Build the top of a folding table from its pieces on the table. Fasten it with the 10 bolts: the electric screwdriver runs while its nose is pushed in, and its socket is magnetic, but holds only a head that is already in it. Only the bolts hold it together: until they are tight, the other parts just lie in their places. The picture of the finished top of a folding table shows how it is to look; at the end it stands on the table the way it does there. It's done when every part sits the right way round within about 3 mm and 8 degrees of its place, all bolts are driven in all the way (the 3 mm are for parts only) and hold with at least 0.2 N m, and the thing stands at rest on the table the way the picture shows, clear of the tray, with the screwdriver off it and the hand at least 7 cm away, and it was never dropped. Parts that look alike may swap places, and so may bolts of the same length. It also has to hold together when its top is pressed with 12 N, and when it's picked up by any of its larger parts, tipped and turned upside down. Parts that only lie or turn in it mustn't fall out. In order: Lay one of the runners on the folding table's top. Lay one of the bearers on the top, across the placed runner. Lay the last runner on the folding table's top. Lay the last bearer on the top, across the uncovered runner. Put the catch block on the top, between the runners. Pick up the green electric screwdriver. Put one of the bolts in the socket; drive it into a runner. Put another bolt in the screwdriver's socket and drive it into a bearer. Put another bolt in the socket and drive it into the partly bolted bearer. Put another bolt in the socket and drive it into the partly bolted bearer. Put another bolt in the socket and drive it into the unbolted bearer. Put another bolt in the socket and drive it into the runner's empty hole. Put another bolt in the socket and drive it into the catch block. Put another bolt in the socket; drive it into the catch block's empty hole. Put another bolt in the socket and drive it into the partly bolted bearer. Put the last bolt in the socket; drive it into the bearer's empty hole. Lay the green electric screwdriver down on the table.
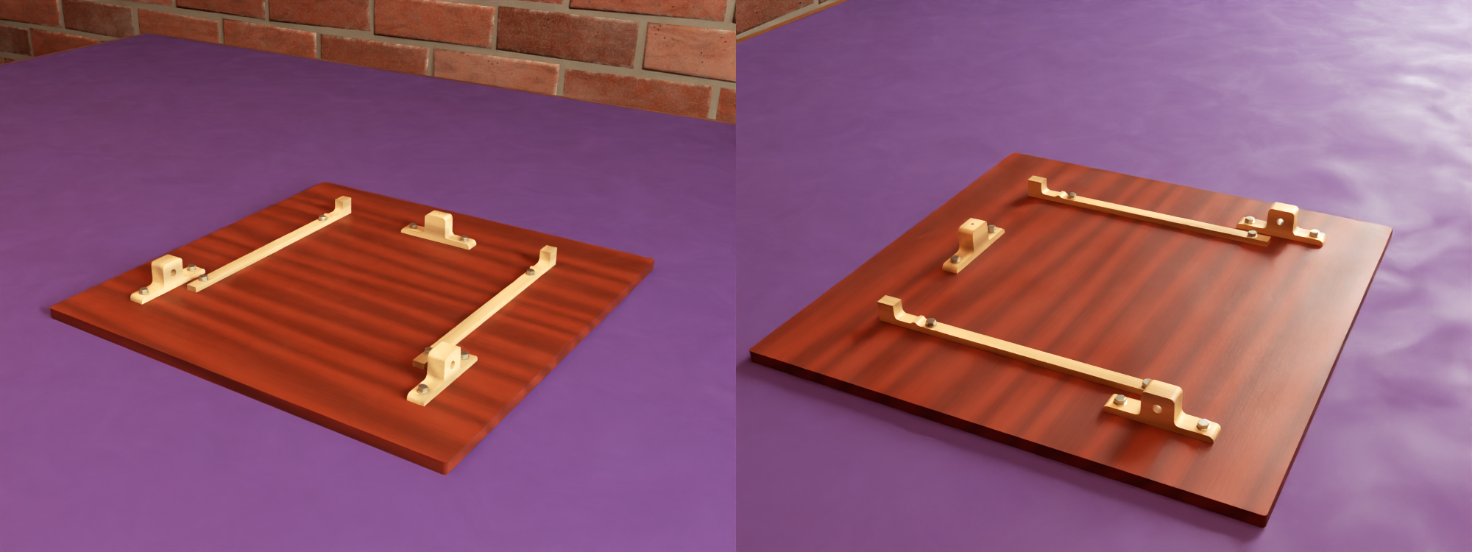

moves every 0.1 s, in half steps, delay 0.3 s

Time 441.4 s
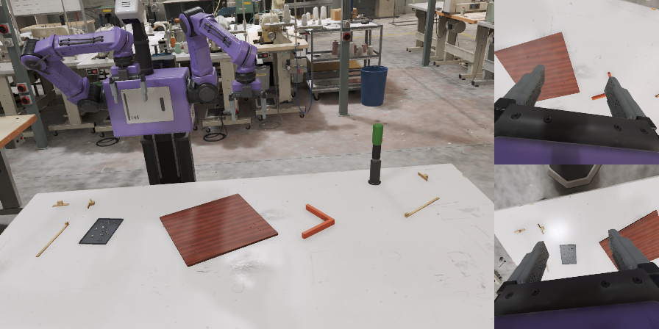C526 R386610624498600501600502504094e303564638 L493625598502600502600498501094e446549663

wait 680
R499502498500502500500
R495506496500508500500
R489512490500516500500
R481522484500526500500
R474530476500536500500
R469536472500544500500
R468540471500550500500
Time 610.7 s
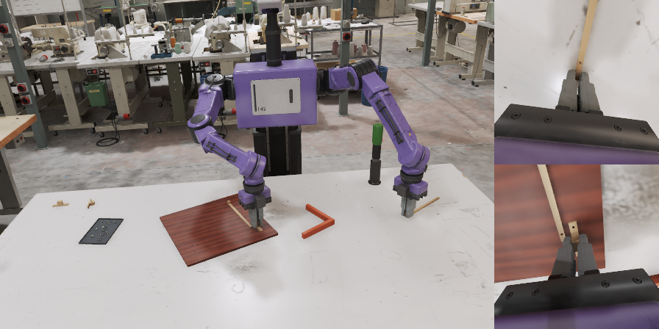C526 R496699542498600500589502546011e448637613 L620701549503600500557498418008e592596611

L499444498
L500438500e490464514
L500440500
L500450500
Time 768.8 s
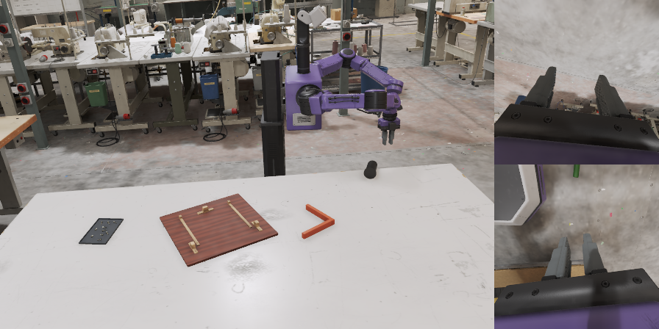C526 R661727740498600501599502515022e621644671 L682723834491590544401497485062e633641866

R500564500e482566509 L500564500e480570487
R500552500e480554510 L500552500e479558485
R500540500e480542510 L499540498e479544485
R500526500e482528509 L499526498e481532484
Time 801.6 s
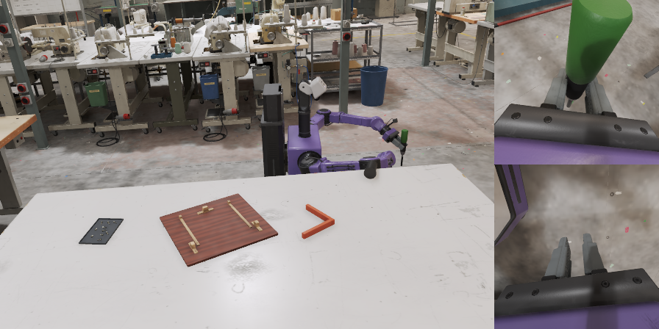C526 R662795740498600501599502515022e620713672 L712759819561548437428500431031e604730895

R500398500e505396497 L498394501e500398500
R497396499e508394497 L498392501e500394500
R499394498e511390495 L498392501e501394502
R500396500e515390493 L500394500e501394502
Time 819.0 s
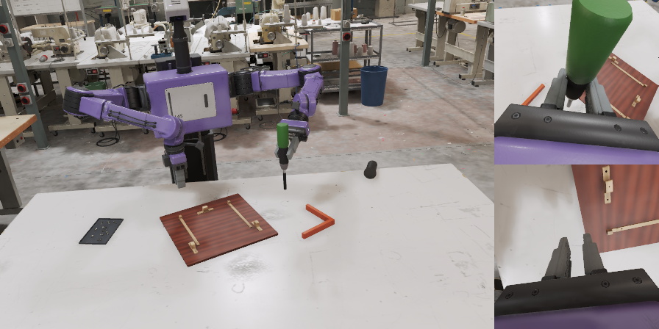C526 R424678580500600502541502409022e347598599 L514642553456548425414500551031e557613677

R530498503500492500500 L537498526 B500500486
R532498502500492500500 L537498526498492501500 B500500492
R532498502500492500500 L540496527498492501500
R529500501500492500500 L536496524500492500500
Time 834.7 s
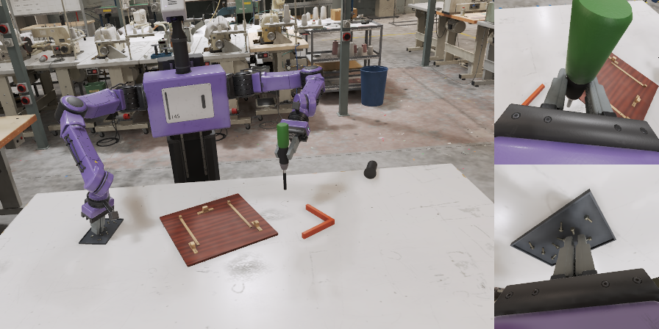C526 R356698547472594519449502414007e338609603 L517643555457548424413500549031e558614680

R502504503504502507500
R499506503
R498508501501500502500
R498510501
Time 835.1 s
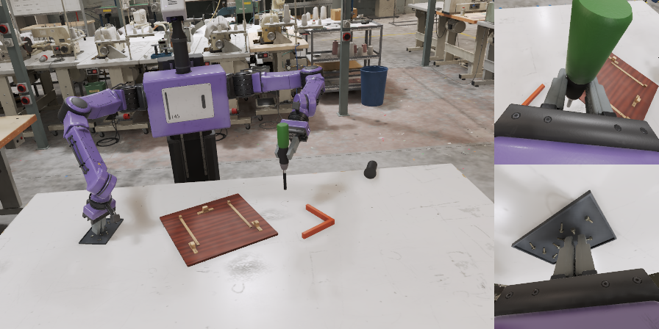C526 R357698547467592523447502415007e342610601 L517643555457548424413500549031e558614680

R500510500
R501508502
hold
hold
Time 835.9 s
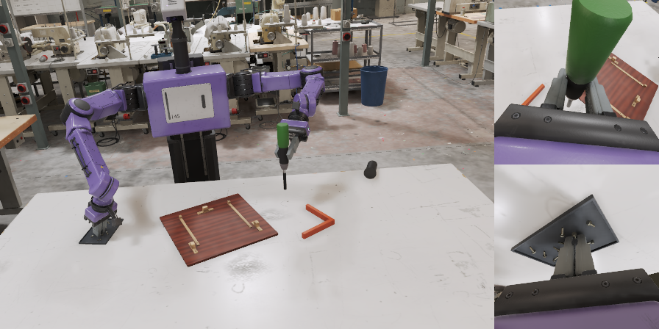C526 R357700548467591523447502415004e343611601 L517642555457548424413500549031e558614680

R498490501
R498476501
R498464501
R500460500
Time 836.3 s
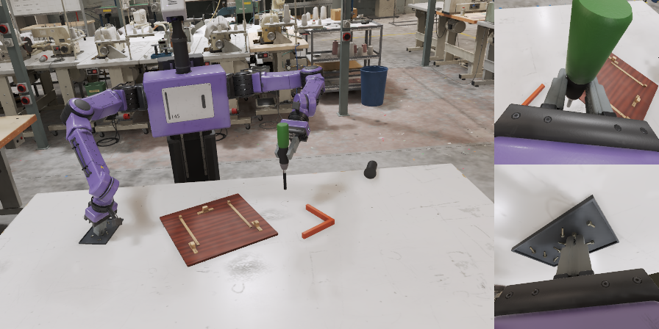C526 R357700547466591523447502415002e343611601 L517643555457548424413500549031e558614680

R500464500
R500476500
hold
hold
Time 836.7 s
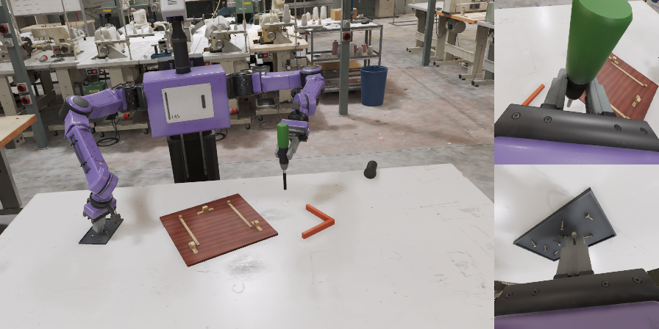C526 R357694547467591523447502415002e342608602 L517642555457548424413500549031e558614680

hold
hold
hold
hold
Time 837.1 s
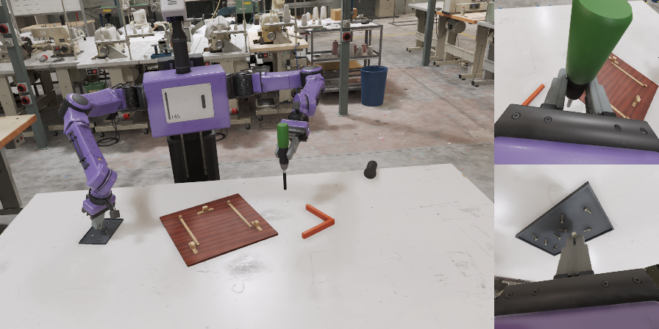C526 R357693547466591523447502415002e342607602 L517643555457548424413500549031e558614680

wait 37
R500492500 L496496500
R500476500 L489496497502498503500
R506464501497502495500 L478494495504498507500
R518456503491504485500 L466492491505496511500
R531458504484508475500 L455490488507494515500
R541462505477510467500 L441486485509492518500
R547468504475512464500 L430486482511492521500
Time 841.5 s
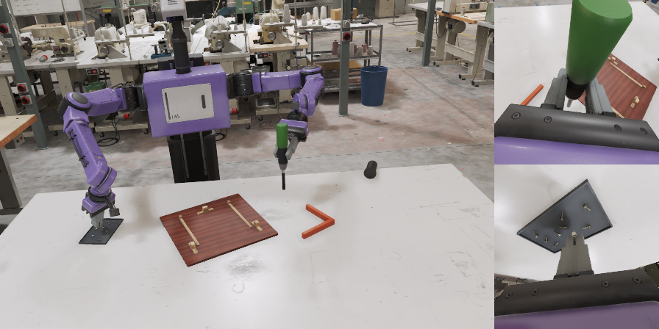C526 R358689547469592522447502416002e340604603 L515642554456548424413497548031e558613678

R552470503473512460500 L421484476512492523500
R552472501472512459500 L418484473513490525500
R552472501472512459500 L417482472513490525500
R553472502474514458500 L416482475513490525500
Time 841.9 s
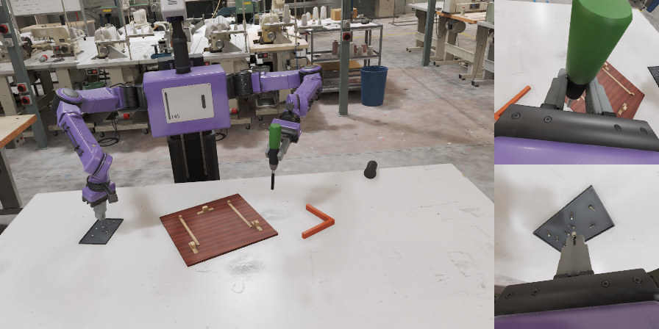C526 R363684548484598513443502418002e330603608 L507641552455548425412487545031e556611672

R553470502474514458500 L417482476513490525500
R553470502472514459500 L417482476513490525500
R552468501472512459500 L417482476514490527500
R552468501472512459500 L416482475514490527500
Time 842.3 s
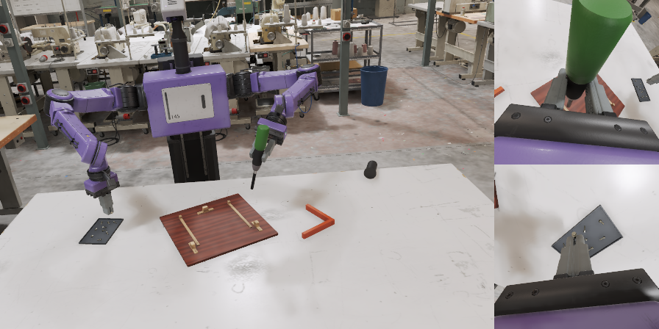C526 R372681548506600499438503422002e320605615 L494639547452547426412471538031e552608664

R551468499472512459500 L417482476514490527500
R549468500472512459500 L417484476513490525500
R548466501472512459500 L417482476513490525500
R546466502472512459500 L417482476511490526500
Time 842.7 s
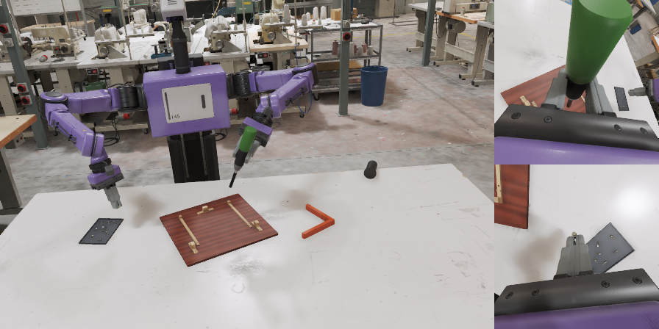C526 R380676548527595483434505425002e313608621 L481636543450546427415456531031e547605656

R544464503472512459500 L417480476512490528500
R544464503472512459500 L418480478514490527500
R547462504472512459500 L420480477513490525500
R547462504473512460500 L424482476512490523500
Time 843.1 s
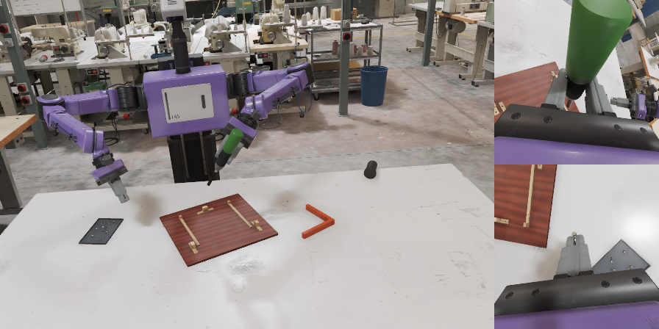C526 R389671548547581465430510429002e307612627 L467634538447544428422441521031e541602648

R547462504473512460500 L432484478511490521500
R544464503474512462500 L442486482509492518500
R541468505478510464500 L451488486508494516500
R534472505481508469500 L462490488506496513500
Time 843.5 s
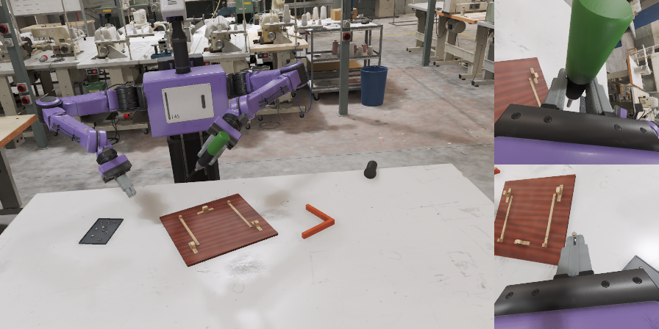C526 R396666548559564451428514432002e304615632 L455632534445543428429430513031e534600642

R526478505485506476500 L471492492504496510500
R517484504491504485500 L481494493501498506500
R509490504495502492500
L496496500
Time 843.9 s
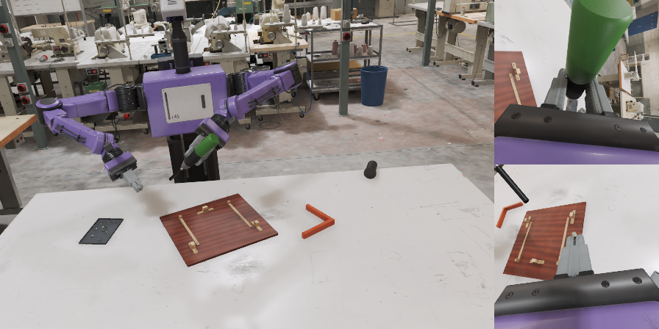C526 R402662548566547441427519434002e303617633 L448630532444541428435425508031e529600638

hold
L499498503500500500500
hold
hold
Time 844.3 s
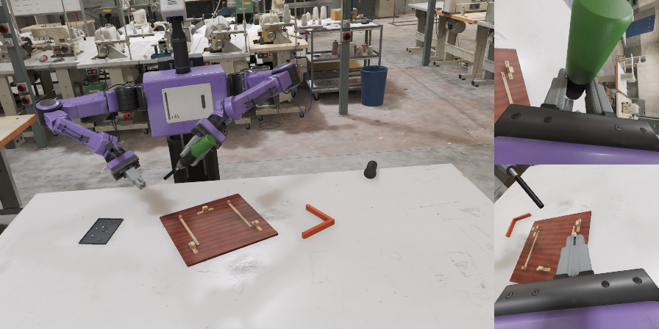C526 R404660548567543440428521434002e303618633 L447630531444541428436424507031e529600637

R500500500
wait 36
R501502502498498501500 L498496501499500498500
R506512506498496504500 L492498505497502495500
R512528509498492508500 L483500511493506488500
R523548514497488514500 L471504518488510481500
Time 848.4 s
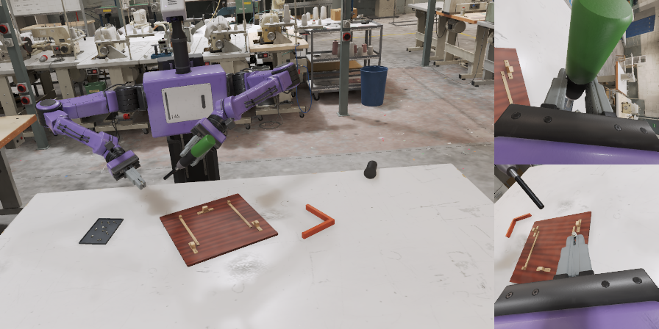C526 R404660548567543440428520434002e303618633 L446630531444541428436424507031e528600637

R532566520495482522500 L461504524482514476500
R536580524494478525500 L454506528479516470500
R535586526494476528500 L449506532476518465500
R531580523494478525500 L444508535477520463500
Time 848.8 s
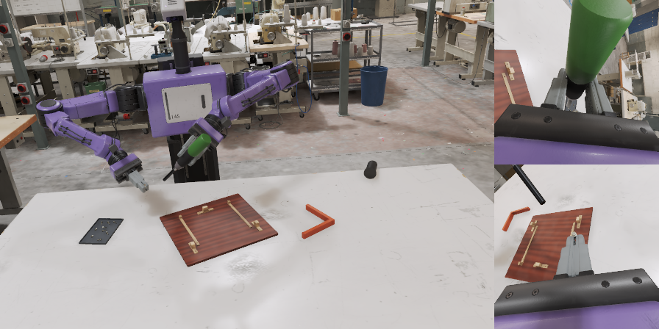C526 R406666550568546443430515430002e305618630 L443631533444542429430430513031e527598637

R524570520495482522500 L443506538477520463500
R518552514496486517500 L442508539477520463500
R512538511498490513500 L443506540477520463500
R507520507 L442508539476520461500
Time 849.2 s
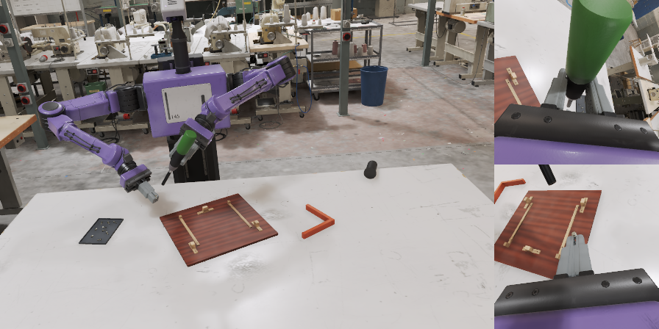C526 R411679553568553449438503421002e309619624 L434632538445544429420447529031e523592637

L442508539476520461500
L442508539474520462500
R501500502 L443510538477520463500
L448510534479520466500
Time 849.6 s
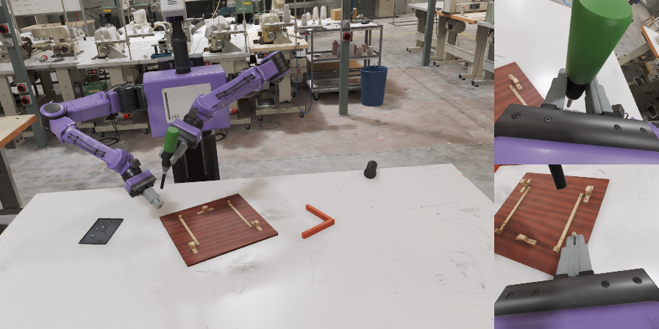C526 R413684554567557452441500419002e311619622 L425633544447546429415469543031e517588636

L456514527481518469500
L466526521484514477500
L476536515488510484500
L486542508
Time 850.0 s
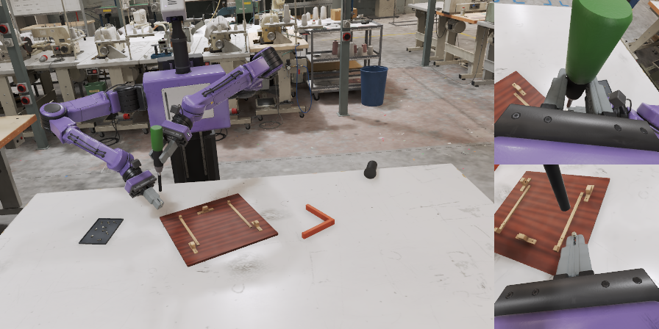C526 R413684554567557452442500419002e311619622 L417635550448548429417491555031e511584635

L493536504497502495500
L498524504
L499510503
hold
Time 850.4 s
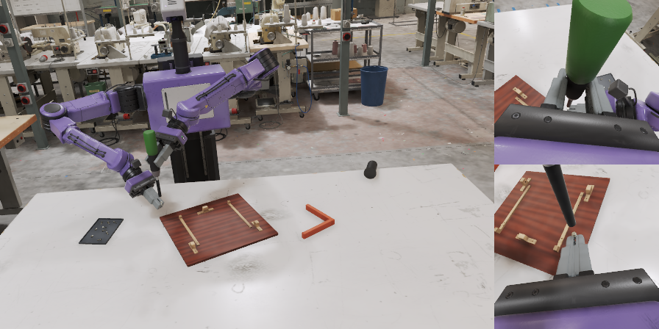C526 R413684554567557452442500419002e311619622 L413642551449548429419500558031e508587633

hold
R500498500
hold
hold
hold
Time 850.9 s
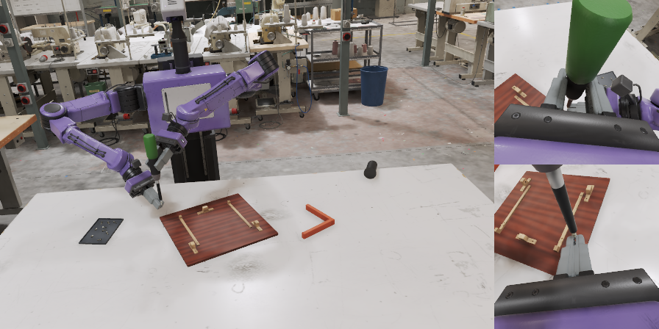C526 R413684554567557452442500419002e311619622 L413643551449548429419500558031e508587632

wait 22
L501502502
L501506502500502500500
L501508502
L501506502
L501506502
L501506502
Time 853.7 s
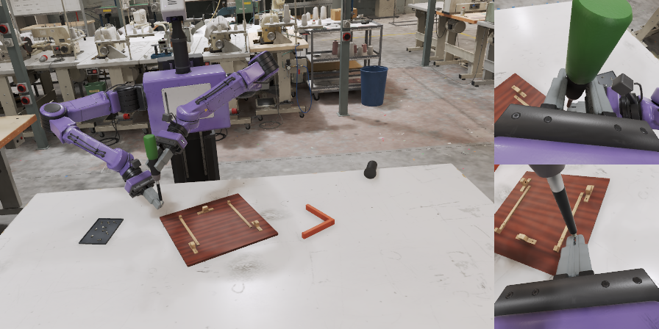C526 R413684554567557452442500419002e311619622 L413644551449548429419500559031e508588632

L499506503
L499506503
hold
hold
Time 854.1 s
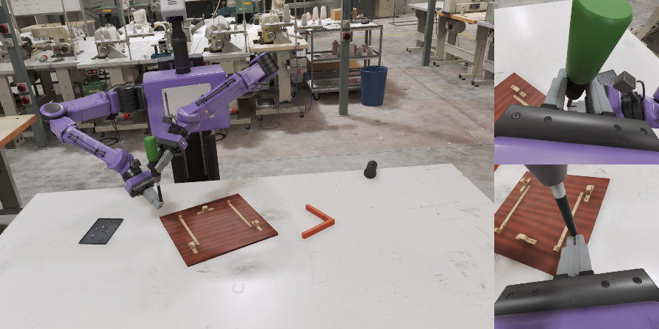C526 R413684554567557452442500419002e311619622 L413645552448548429419500559031e509589632

L501500502
hold
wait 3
R501498502497500499500
hold
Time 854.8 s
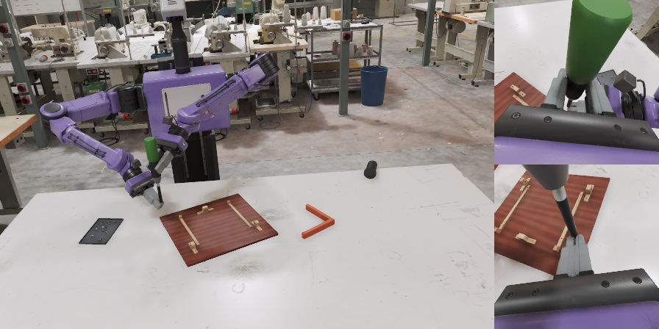C526 R413684554567557452442500419002e311619622 L413646552448548429419500559031e509590631

hold
R498496501
hold
hold
hold
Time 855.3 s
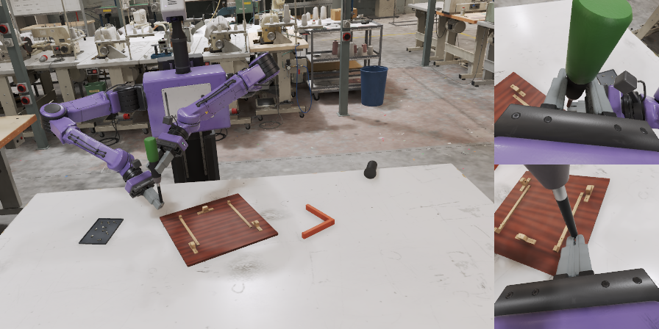C526 R413684554567556451442499419002e311620622 L413646552448548429419500559031e509589631

hold
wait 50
R501498502500500500515
R501498502500500500511
hold
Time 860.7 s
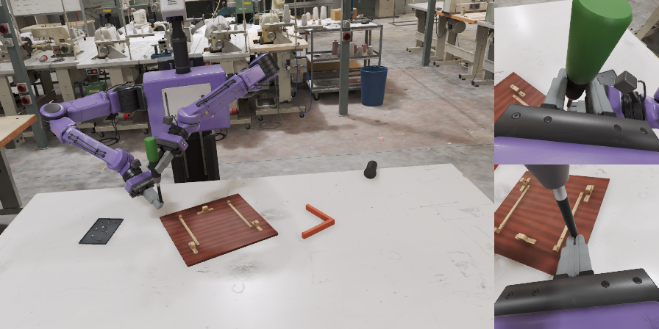C526 R413684554567557451442499419002e311619622 L413646552448548429419500559031e509590631

hold
R495504503 L500494500498500501500
R484510512 L500492500
R468516517506504501500 L501484502
R451518516514510508500e479498527 L501474502
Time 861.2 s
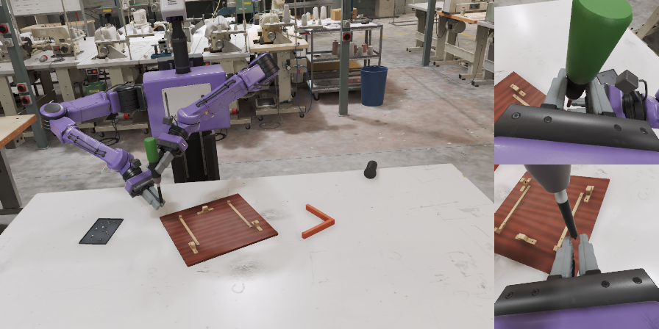C526 R413684554567557451442499419013e311619622 L413646552448548429419500559031e509589631

R441518511524516511500 L509472504
R438516506531520516500 L528488504500504500500
R438514503537522517500 L550514504500506500500
R436512500539524521500 L568542507500508500500
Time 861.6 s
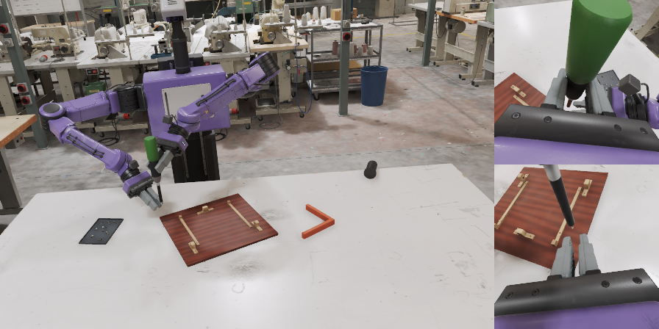C526 R406686556563561452438502421013e308619626 L413643552448548429419500559031e509588632

R435510498540526520503 L572560507500508500500
R433508499540526520500 L562568509
R432508500540526520500 L546568509500504500500
R432510500540526520496 L528568506
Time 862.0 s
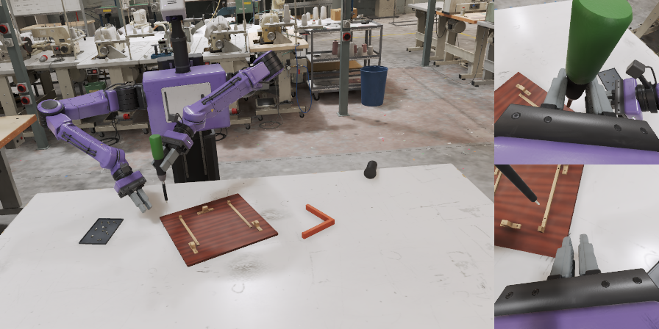C526 R398688557552573457430509429013e307616627 L421646552446548431421500561031e517591634

R434510501539526521495 L517564504
R436510502539526521500 L508554502
R436508502539526521500 L503538501
R437508504541526521500 L501520502
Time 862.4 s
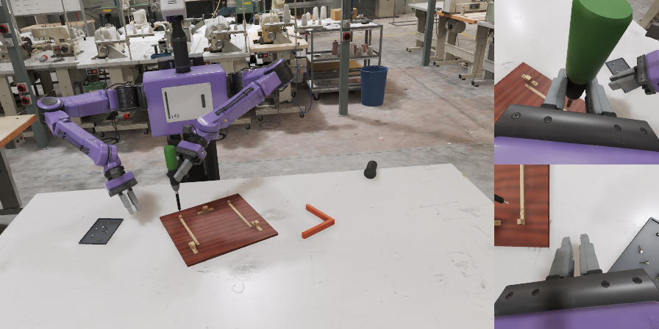C526 R387690557539586468419515443011e308614627 L428657553445548432422500563031e523600634

R436506502540526520500 L499508503
R436504502540526520500
R436502502539526521500
R436502502539526521500
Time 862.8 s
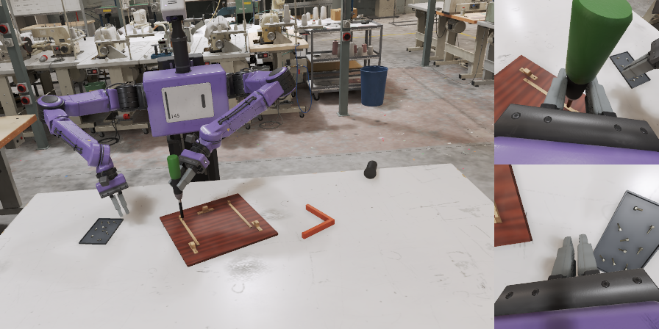C526 R377691558526595482411516458011e310611624 L428663553445548432422500563031e524604633

R436500502539526521503
R437500504539526521500
R438500503539524521496
R441500504538524519500
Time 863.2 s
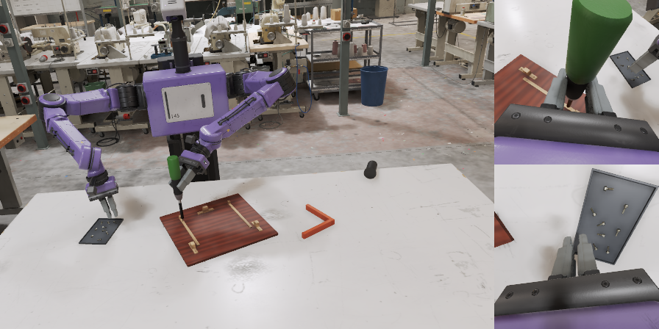C526 R367691559514599500404514474012e314609620 L428664553445548432422500563031e524604633

R448508504534522517500
R459526502527518514500
R472538501518512510500
R484544501
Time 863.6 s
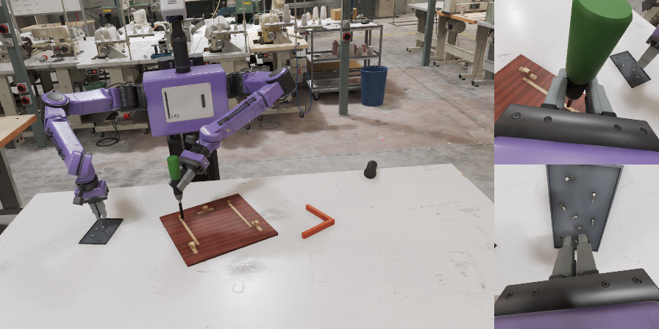C526 R356691560505598521401506491009e319608615 L428664553445548432422500563031e524604633

R494536501
R498522501
hold
hold
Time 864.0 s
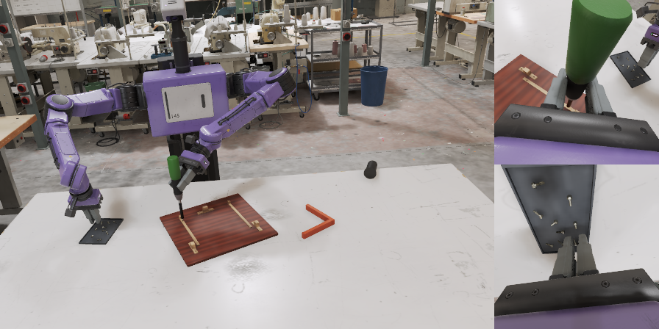C526 R353697560502596529400503497009e323610612 L428664553445548432422500563031e524604633

hold
hold
hold
hold
hold
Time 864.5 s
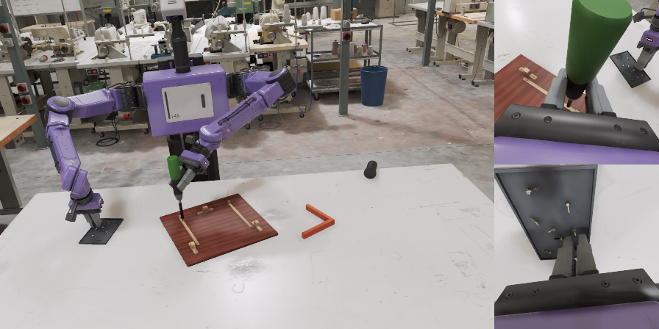C526 R353698560502596529400503497009e323611611 L428664553445548432422500563031e524604633

hold
hold
hold
hold
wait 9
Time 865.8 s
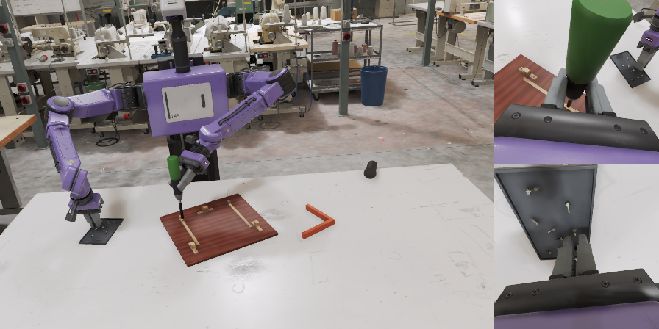C526 R353698560502596529400503497009e323611611 L428664553445548432422500563031e524604633

hold
hold
hold
hold
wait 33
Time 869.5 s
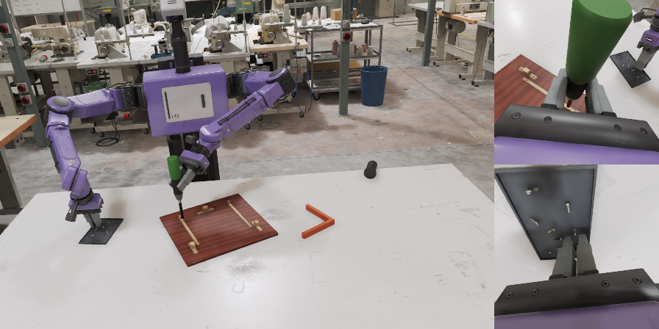C526 R353698560502596529400503497009e323611611 L428664553445548432422500563031e524604633

hold
hold
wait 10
R501500502
R501504502501504502500 L500500500
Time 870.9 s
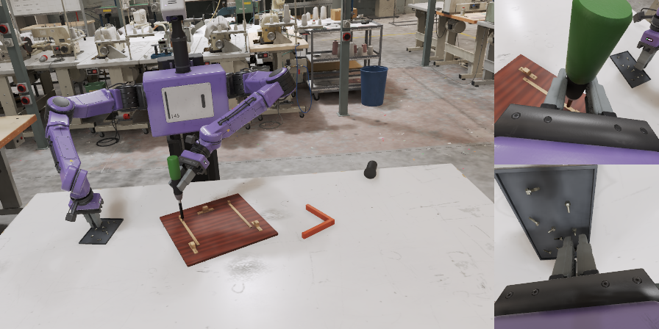C526 R353698560502596529400503497009e323611611 L428664553445548432422500563031e524604633

R501508502501506502500 L502504499
R500512500 L502506499
R500512500500504500500 L500506500
R500512500 L501506502
L501504502
R501506502 L501504502
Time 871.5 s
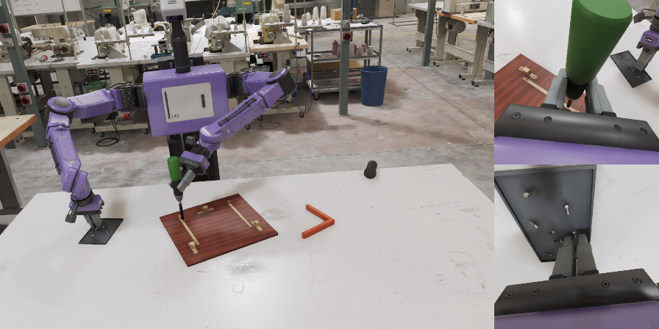C526 R353700560502596529400502500009e323611611 L428665553445548432422500563031e524605633

hold
hold
hold
R501502502502500499491
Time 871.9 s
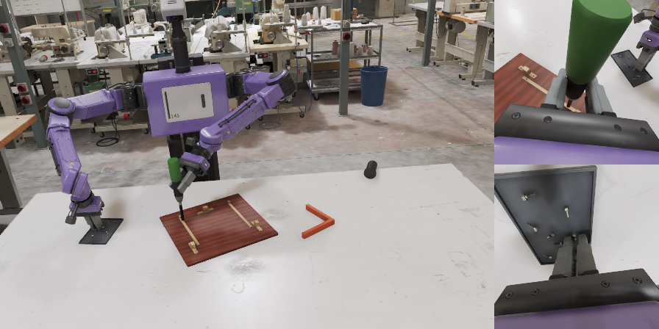C526 R353701560502596529400502500009e323612611 L428666553445548432422500563031e524606632

hold
hold
R498504501500500500500
R498502501
R499496503
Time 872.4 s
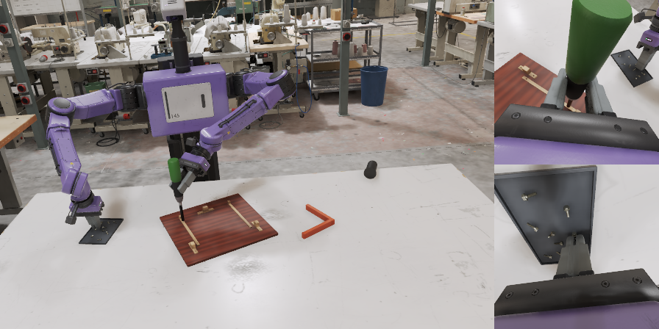C526 R353701560502595530400502500002e324612611 L428666553445548432422500563031e524606632

R499488503
R501474502
R500464500
R501462502 L501496502
R500466500
